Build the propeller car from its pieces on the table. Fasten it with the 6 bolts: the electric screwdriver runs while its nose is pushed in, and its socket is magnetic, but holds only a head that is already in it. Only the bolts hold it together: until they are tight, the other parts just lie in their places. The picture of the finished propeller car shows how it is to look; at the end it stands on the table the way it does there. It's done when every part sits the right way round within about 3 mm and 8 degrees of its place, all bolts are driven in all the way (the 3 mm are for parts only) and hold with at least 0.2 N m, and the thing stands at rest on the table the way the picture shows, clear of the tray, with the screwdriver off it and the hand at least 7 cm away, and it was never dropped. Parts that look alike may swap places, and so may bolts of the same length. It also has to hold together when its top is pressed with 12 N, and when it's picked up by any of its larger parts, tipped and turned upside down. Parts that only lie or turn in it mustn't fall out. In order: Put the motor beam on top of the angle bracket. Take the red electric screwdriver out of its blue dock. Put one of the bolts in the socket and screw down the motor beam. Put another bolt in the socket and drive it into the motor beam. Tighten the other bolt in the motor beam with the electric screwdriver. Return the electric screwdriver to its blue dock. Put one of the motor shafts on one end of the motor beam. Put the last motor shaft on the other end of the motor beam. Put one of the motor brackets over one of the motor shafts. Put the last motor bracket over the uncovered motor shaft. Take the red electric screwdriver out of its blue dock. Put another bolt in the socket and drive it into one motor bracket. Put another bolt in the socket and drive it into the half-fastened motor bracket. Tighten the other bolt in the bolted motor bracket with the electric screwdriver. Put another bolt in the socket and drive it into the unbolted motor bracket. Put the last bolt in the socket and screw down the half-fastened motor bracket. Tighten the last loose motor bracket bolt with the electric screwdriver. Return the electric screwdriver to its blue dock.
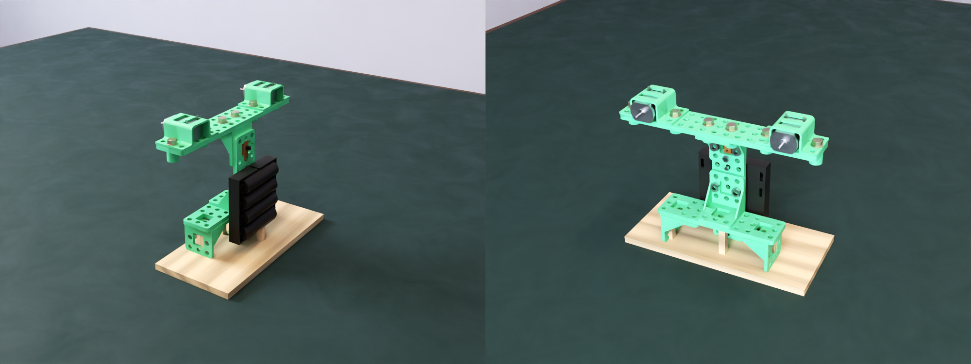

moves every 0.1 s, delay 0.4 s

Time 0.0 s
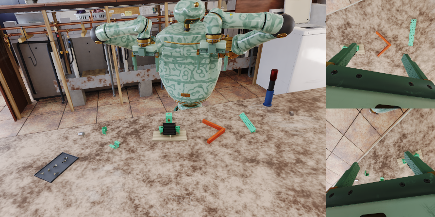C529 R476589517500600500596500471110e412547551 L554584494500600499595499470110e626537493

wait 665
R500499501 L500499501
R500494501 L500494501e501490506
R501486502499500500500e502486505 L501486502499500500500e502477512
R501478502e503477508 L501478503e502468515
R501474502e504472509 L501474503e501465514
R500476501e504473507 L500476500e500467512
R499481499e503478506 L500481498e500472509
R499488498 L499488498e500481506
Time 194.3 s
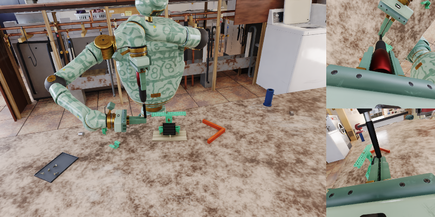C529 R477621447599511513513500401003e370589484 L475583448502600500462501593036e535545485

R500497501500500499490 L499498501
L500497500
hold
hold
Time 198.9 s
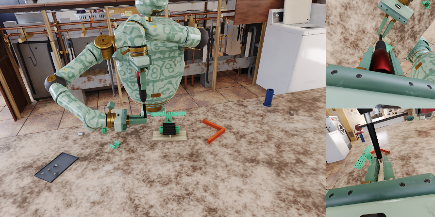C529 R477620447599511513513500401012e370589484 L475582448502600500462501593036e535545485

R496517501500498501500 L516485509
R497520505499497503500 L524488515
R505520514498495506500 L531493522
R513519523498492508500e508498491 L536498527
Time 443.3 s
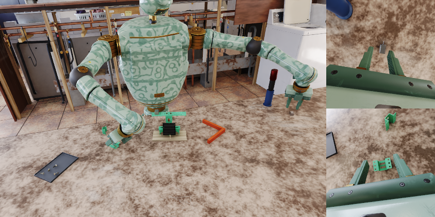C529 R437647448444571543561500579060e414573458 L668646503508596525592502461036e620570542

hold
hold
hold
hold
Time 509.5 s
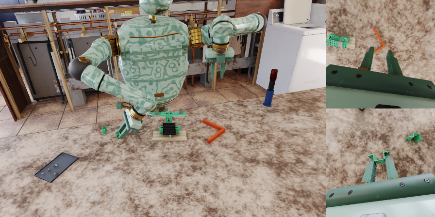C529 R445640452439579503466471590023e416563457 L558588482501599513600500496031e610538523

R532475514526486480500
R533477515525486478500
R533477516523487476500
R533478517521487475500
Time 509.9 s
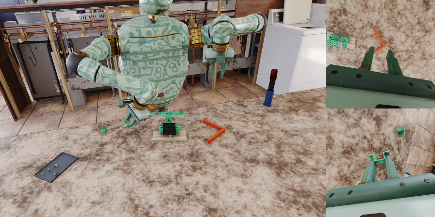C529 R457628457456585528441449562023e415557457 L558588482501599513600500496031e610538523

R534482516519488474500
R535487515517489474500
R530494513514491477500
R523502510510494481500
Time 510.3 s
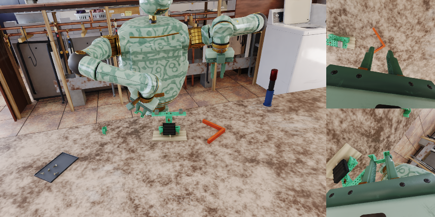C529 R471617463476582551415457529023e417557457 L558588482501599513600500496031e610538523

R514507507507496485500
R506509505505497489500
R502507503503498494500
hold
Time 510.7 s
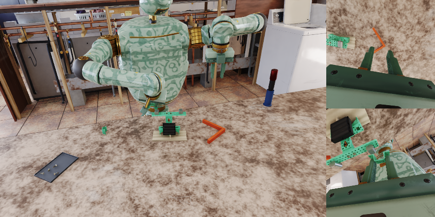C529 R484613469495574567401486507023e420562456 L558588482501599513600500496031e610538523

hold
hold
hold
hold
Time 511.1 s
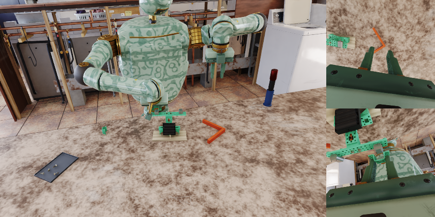C529 R487616470502569572400500503023e420569457 L558588482501599513600500496031e610538523

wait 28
R500501500
R499505499
R499509499
R500511500
R500510500
R501507500
R501505501
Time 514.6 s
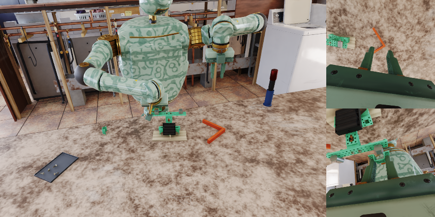C529 R487617470502570572400499503023e420569457 L558588482501599513600500496031e610538523

R500504501
hold
hold
hold
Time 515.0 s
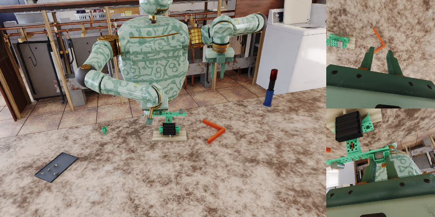C529 R487621470501569572400499503023e421571457 L558588482501599513600500496031e610538523

hold
hold
hold
hold
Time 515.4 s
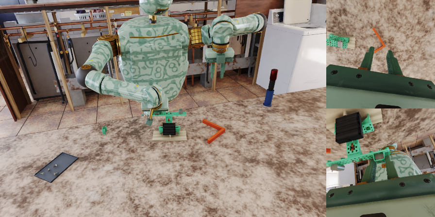C529 R487622470501569572400499503023e421572457 L558588482501599513600500496031e610538523

hold
hold
hold
hold
hold
hold
R499500500
hold
hold
hold
hold
hold
hold
hold
hold
hold
hold
hold
hold
hold
hold
hold
L500500500
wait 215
R499501501500500500515
R499501501500500500512
hold
R500499500
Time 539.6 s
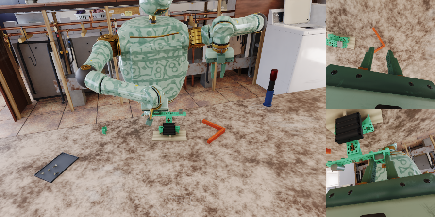C529 R487622470502570572400500503023e420572457 L558588482501599513600500496031e610538523

hold
hold
R500497501
R500490501
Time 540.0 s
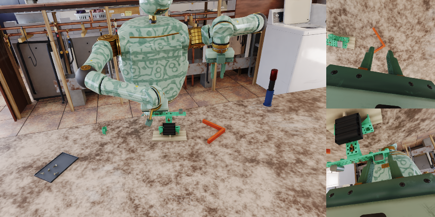C529 R486622470502569572400500503035e420572457 L558588482501599513600500496031e610538523

R500484500499500499500
R498483500499498496500
R493484501498496492505
R484489502496494487500
R474495504493492481500
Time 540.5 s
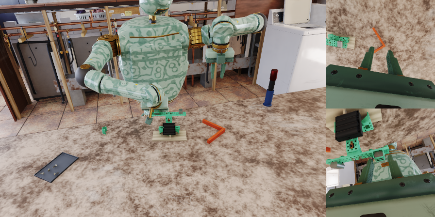C529 R487620470502570572400500503035e420571457 L558588482501599513600500496031e610538523

R465502504490489476497
R459507504487486472500
R456511505485484471500
R455513505483484472500
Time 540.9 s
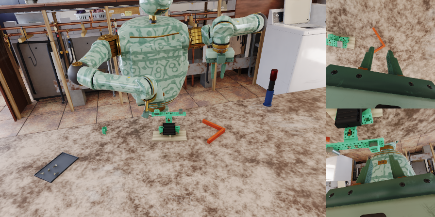C529 R482614470508573568401515495040e413568458 L558588482501599513600500496031e610538523

R455515505481483473500
R456516504479483475500
R456517505478483476500
R456518505476483477500
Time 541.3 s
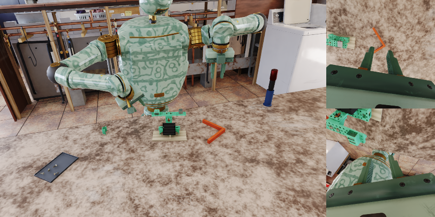C529 R464619472526579556419549469037e387570468 L558588482501599513600500496031e610538523

R456520505475483479500
R457522505473483481500
R458522505472484482500
R460523505471485484500
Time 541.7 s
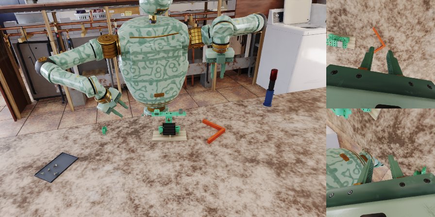C529 R445626474545580539453558434037e363570489 L558588482501599513600500496031e610538523

R465524503473486487500
R473523501476488490500
R484519500482492493500
R492514500488495496500
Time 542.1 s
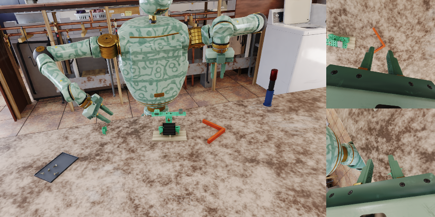C529 R427636475561577519486534407037e351562513 L558588482501599513600500496031e610538523

R497508500494497499500
hold
hold
R501499501
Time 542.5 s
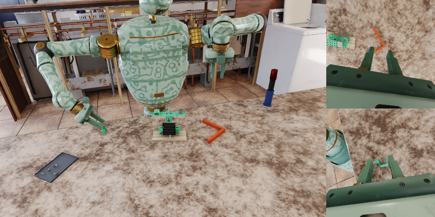C529 R417645476570572505503503400037e349558521 L558588482501599513600500496031e610538523

hold
hold
hold
hold
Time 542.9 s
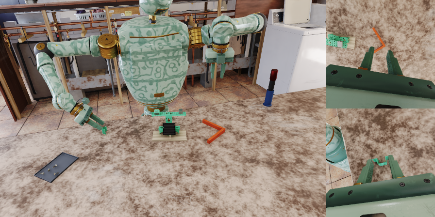C529 R417646476570571503505500400037e349559520 L558588482501599513600500496031e610538523

L500500499
L500501497499499501500
L500502494497499502500
L500503492495498502500
L499503489493498502500e502501503
L499503485492498503500
L500504481490498503500e502501504
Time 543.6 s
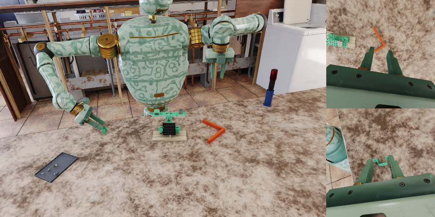C529 R417646476570572504505500400037e349558520 L558589481500599512600500496031e610538523

L501505478488498503500e503501506
L501503474486499504500e504502507
L502500470483500504500e504502507
L503498468481501504500e505502507
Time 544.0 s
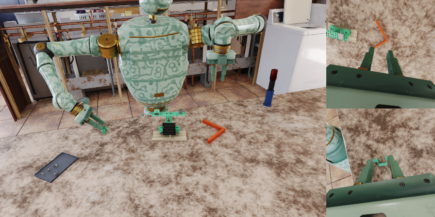C529 R417646476570571504505500400037e349558520 L558590476497600503600503499031e611540523

Re500499498 L504497465479502503500e505504508
L505494462476504502500e505504509
L506491460475505502500e506506509
L506482460472508500500e506504510
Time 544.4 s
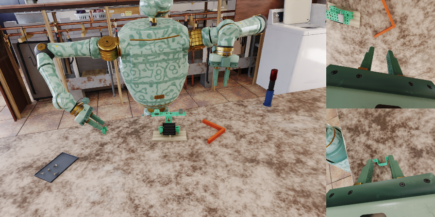C529 R417646475570572504505500400037e349559521 L558592464491598483600509499031e612540526

Re500501501 L505478463470510498500e505505510
L504476466469512497500e506507511
L502471468468515495500e506507512
L499465476466517492500e505504512
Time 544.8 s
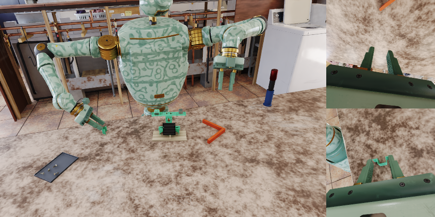C529 R417646475570572504505500400037e349559521 L560590448486587453599511490031e614542529

L495465485466519489500e505506512
L490464493466521486500e505506512
L486464500465523483500
L483462510464525479500
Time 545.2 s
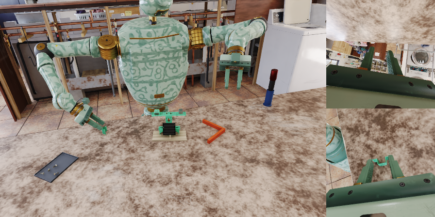C529 R417646475570572504505500400037e349559521 L561579432477560423595497470031e616544533

L481464519463526474500
L479467525461526470500
L478473530461526467500e503501509
L480482534461525465500
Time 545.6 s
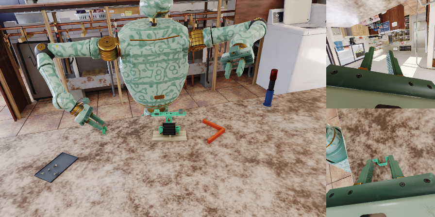C529 R417646476570572504505500400037e349560522 L557564427459524412578459453031e618546537

L484494538462525463500
L488506539464525463500
L494515538467525462500
L501524536470525462500
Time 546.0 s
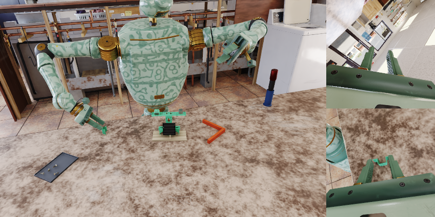C529 R417646476570571504505500400037e349559521 L548550437432502427532410469031e620546542

L510530533473524462500
L518534530477523463500
L526536526481523464500
L533535523484522465500
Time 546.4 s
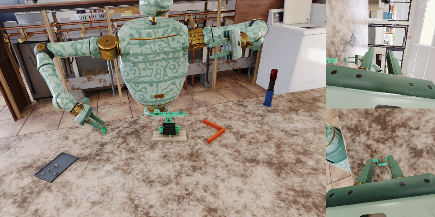C529 R417646476570571504505500400037e349559521 L543551453413513453475405520031e621547546

L538533520488520466500
L542530518492518468500
L545525517494516470500
L546520516497514472500
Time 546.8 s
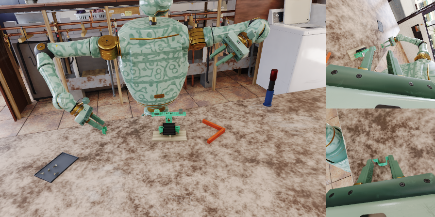C529 R417646476570571504505500400037e349559521 L550565466417548473447443562031e621547550

L546515515499511474500
L544511514501509476500
L541508513502508479500
L538504513503507481500
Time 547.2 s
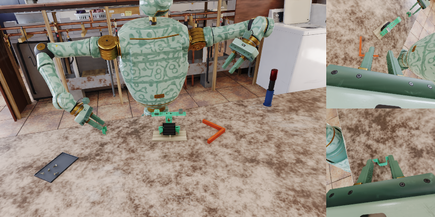C529 R417646476570571504505500400037e349559521 L568579475441579483448479583031e621547553

L535502513504505483500
L530500512504503486500
L526499511504502488500e501502501
L523498510503502489500
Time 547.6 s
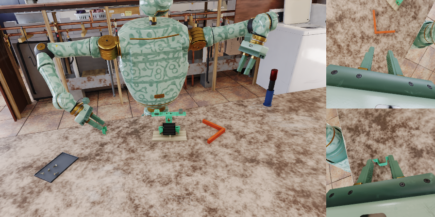C529 R417646476570571504505500400037e349559521 L587584481468594489457496590031e622547556

L519498509503501491500
L515498507503500493500
L512498505502500495500
L508498504502500496500
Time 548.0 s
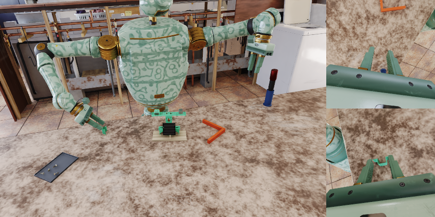C529 R417646476570571504505500400037e349559521 L600584486488599496461499592031e622547557

L505498504
hold
L501499501
hold
